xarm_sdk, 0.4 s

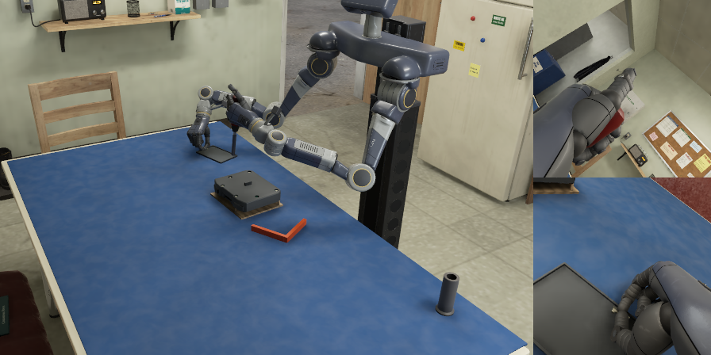R 491 -429 777, -7 26 -96, 85 53 8, 0, tips 18 39 106, 19 52 108, 7 45 64, -10 42 57, -22 42 52. L 492 -143 1101, -34 -89 30, -92 27 -27, 0, tips 69 -94 79, 21 -46 89, 5 -34 78, -11 -29 64, -27 -38 72. Base. Camera 1361 1496 1728, -46 -76 -45, -86 51 2
right.set_servo_cartesian([491.1, -428.7, 776.9, 175.2, -14.6, 123.1])
right.set_gripper_position(0)
right.move_thumb(17.7, 39.3, 106.2)
right.move_index(19.4, 51.7, 108.1)
right.move_middle(6.7, 44.6, 63.8)
right.move_ring(-10.1, 42.4, 56.9)
right.move_little(-22.0, 41.8, 51.8)
left.set_servo_cartesian([491.8, -142.9, 1101.1, -41.9, -66.1, 113.3])
left.set_gripper_position(0)
left.move_thumb(68.9, -93.5, 79.0)
left.move_index(21.4, -45.6, 88.9)
left.move_middle(5.1, -34.4, 78.4)
left.move_ring(-10.8, -28.7, 64.0)
left.move_little(-27.3, -38.2, 71.9)
base.move(0.0, 0.0, 0.0)

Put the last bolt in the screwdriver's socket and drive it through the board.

right.set_servo_cartesian([487.7, -392.7, 802.9, 175.6, -24.2, 122.7])
right.move_thumb(20.7, 60.2, 91.1)
right.move_index(24.3, 31.7, 91.6)
right.move_middle(6.6, 44.6, 63.2)
right.move_ring(-10.1, 42.9, 56.2)
right.move_little(-22.0, 41.8, 50.8)
left.set_servo_cartesian([479.9, -142.2, 1105.4, -44.2, -64.9, 112.3])
left.set_gripper_position(2)
left.move_thumb(64.8, -95.2, 79.6)
left.move_index(21.5, -43.8, 84.1)
left.move_middle(5.1, -35.8, 71.7)
left.move_ring(-10.9, -31.1, 59.8)
left.move_little(-27.4, -38.8, 69.3)
base.move(-0.2, 0.2, 0.0)
